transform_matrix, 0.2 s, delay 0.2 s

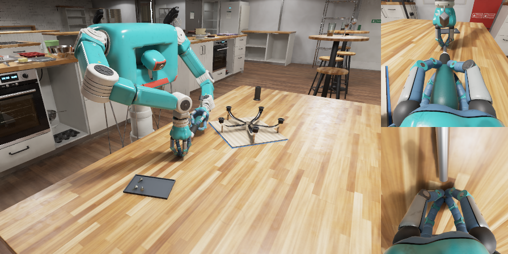R 421 -202 13, 0 0 -100, 86 -51 0, 7, tips 0 -10 123, 10 0 123, 0 10 123, -10 0 123. L 370 -15 56, 26 -94 -20, -64 -32 69, 25, tips 0 16 122, 16 0 122, 0 -22 122, -23 0 122. Base. Camera 930 -890 512, -51 76 -41, 83 56 0
right matrix: 0.506 0.863 0.000 0.421 0.863 -0.506 -0.001 -0.202 -0.001 0.000 -1.000 0.013; gripper: 0.007; thumb: 0.000 -0.010 0.123; index: 0.010 0.000 0.123; middle: 0.000 0.010 0.123; ring: -0.010 0.000 0.123
left matrix: 0.721 -0.644 0.258 0.370 0.049 -0.324 -0.945 -0.015 0.692 0.693 -0.202 0.056; gripper: 0.025; thumb: 0.000 0.016 0.122; index: 0.016 0.000 0.122; middle: 0.000 -0.022 0.122; ring: -0.023 0.000 0.122
base: 0.000 0.000 0.000

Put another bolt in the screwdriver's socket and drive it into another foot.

right matrix: 0.506 0.862 0.000 0.421 0.862 -0.506 -0.001 -0.202 -0.001 0.000 -1.000 0.013; gripper: 0.015; thumb: 0.000 -0.015 0.123; index: 0.015 0.000 0.123; middle: 0.000 0.015 0.123; ring: -0.015 0.000 0.123
left matrix: 0.721 -0.644 0.257 0.370 0.049 -0.323 -0.945 -0.015 0.692 0.694 -0.201 0.056; gripper: 0.010; thumb: -0.001 -0.002 0.112; index: -0.010 -0.002 0.105; middle: -0.004 0.011 0.101; ring: 0.010 -0.002 0.101
